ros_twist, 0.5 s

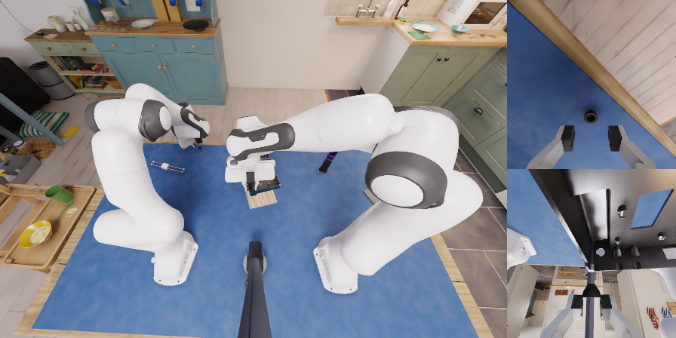R 262 28 232, -60 -7 -80, 11 -99 0, 19. L 657 384 48, -1 -2 -100, 71 -71 1, 38. Camera -89 3 901, 55 2 -83, 4 -100 0

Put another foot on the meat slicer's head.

right_twist: {linear: {x: 0.000, y: 0.000, z: -0.017}, angular: {x: -0.01, y: 0.00, z: 0.00}}
right_gripper: {position: 0.014}
left_twist: {linear: {x: 0.001, y: 0.000, z: -0.018}, angular: {x: 0.01, y: 0.00, z: 0.00}}
left_gripper: {position: 0.038}
